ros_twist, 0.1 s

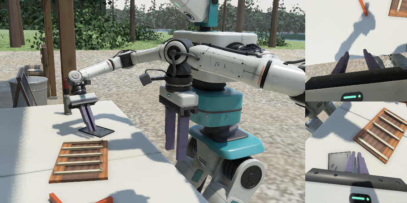R 460 -259 801, -20 57 -80, 94 33 0, 10. L 340 330 938, 0 0 -100, 0 -100 0, 56. Base. Camera 656 948 1257, -36 -90 -26, -93 37 2

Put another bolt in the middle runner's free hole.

right_twist: {linear: {x: -0.071, y: -0.034, z: -0.016}, angular: {x: 0.00, y: 0.00, z: 0.14}}
right_gripper: {position: 0.020}
left_twist: {linear: {x: 0.000, y: 0.000, z: 0.000}, angular: {x: 0.00, y: 0.00, z: 0.00}}
left_gripper: {position: 0.056}
cmd_vel: {linear: {x: 0.000, y: 0.000}, angular: {z: 0.00}}
